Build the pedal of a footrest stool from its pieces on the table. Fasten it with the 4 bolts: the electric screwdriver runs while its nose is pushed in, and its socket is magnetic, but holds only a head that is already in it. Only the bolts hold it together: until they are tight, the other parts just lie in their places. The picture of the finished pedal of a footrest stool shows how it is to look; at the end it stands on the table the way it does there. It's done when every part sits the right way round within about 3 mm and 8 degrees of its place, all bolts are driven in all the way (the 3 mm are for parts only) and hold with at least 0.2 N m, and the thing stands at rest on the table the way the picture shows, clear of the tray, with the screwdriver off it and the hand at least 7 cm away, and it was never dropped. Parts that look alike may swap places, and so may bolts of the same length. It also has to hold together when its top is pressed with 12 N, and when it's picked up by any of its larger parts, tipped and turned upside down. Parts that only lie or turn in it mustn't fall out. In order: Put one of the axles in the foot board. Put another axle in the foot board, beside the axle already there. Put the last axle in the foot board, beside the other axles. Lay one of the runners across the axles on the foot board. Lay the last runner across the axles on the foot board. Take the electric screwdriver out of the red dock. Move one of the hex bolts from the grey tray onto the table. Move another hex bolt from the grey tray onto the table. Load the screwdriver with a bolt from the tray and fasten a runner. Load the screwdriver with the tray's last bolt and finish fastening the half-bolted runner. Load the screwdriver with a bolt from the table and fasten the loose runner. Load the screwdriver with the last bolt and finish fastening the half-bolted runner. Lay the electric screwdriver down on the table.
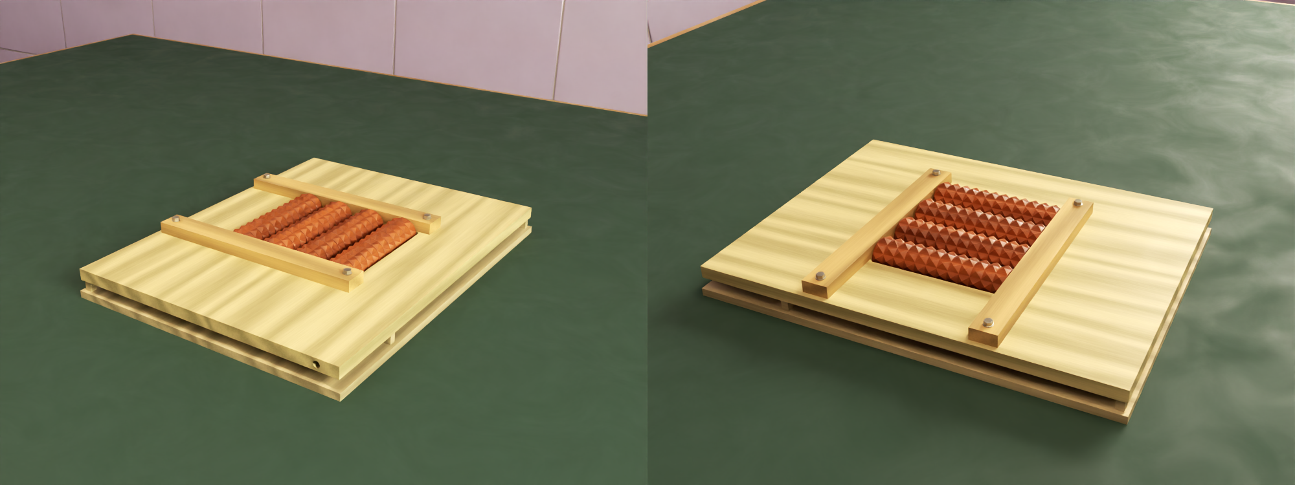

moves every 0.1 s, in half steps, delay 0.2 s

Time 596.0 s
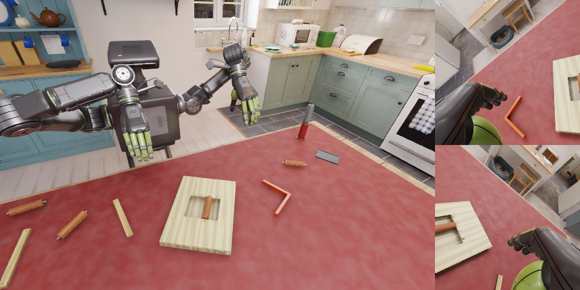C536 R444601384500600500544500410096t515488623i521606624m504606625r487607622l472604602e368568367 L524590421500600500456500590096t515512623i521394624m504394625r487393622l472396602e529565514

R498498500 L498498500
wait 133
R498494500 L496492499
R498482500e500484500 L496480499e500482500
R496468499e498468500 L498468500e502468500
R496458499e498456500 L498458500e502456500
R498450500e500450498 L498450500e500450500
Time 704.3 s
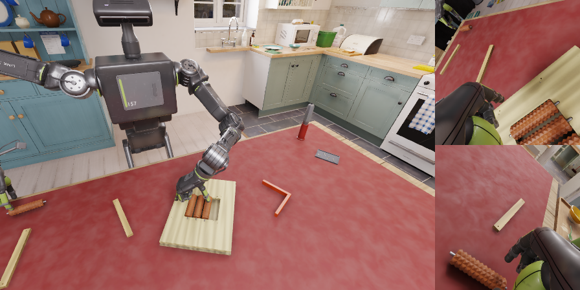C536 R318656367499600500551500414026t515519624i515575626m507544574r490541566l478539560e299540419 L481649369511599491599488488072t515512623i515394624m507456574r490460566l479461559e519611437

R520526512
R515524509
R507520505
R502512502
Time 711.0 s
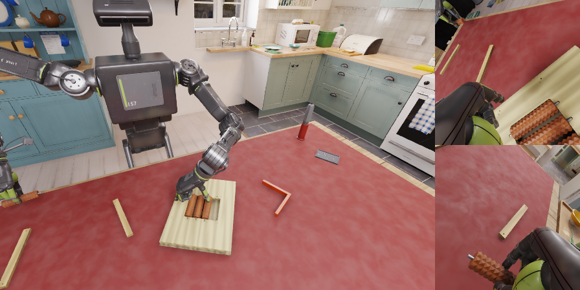C536 R323653370500600500551500414011t515528624i515562625m507545563r490543556l478542551e298539424 L481649369511599491599488488072t515512623i515394624m507456574r490460566l479461559e519611437

Rt501512497
hold
R518496500500500498500 L514498513500496502500
R542496496501496496500 L531496529499492504500
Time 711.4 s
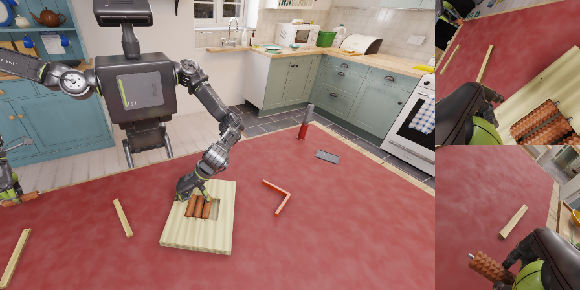C536 R323653370500600500551500414011t516527624i515562625m507545563r490543556l478542551e298539424 L481649369511599491599488488072t515512623i515394624m507456574r490460566l479461559e519611437

R565492491500492492500 L550496545498488508500
R582490486500488490500 L562496555496486511500
R593490484502486490500t500512497 L568496558495484513500
R597490485502488488500 L572494557497482514500
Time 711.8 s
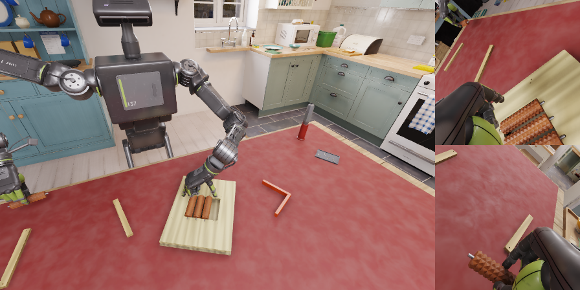C536 R334653368504600501554498416011t516527624i515562625m507545563r490543556l478542551e297542424 L489649376507599491600492495072t515512623i515394624m507456574r490460566l479461559e524613445

R597488485502488488500 L574494558497482514500
R599488485502486488500 L574496560496482511500
R599490483502488488500 L571498561496482511500
R602490481500488488500 L571498561497482514500
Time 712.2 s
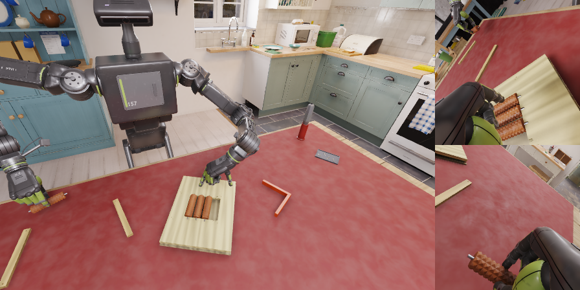C536 R355651365512599504562495422011t515527624i515562625m507545563r490543556l478542551e295550420 L505648389499599488600502509072t515512623i515394624m507456574r490460566l479461559e533614463

R597490483500488488500 L565496554498484512500
R593490486502486488500 L556496546498486510500
R591490485502486488500 L542496535498490508500
R591490485502488488500i502489497 L528496524499492506500
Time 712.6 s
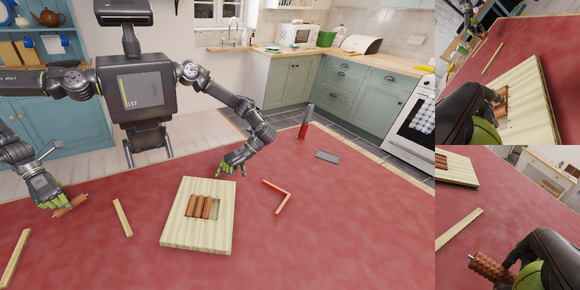C536 R378649361521598507569491428011t515528624i515562625m507545563r490543556l478542551e296563410 L519647401492598485597512522072t515512623i515394624m507456574r490460566l479461559e537611481

R595490484500488488500 L516498513
R595490484500488488500
R595488482502488488500
R597488483502488488500e551544437
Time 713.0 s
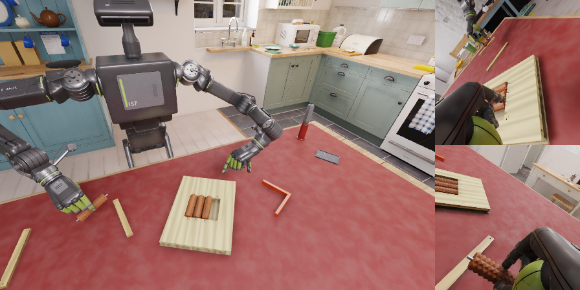C536 R399647358528595511575485436011t515528624i516562626m507545563r490543556l478542551e302574397 L525647405489598483595516526072t515512623i515394624m507456574r490460566l479461559e539609488

R596490487500486490500 Le504494501
R594490490499486494500t502512497
R596492499498486500500
R598496509495486505500
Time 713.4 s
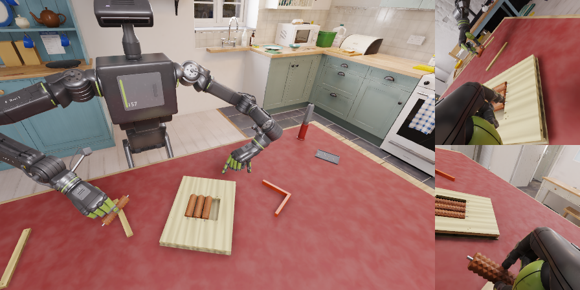C536 R421645354534593516580480443011t515528624i516562626m507545563r490543556l478542551e313584383 L525647405489598484595515526072t515512623i515394624m507456574r490460566l479461559e539609488

R597498515492486511500
R598502519491486515500
R598500521491486516500
R597498525491486516500
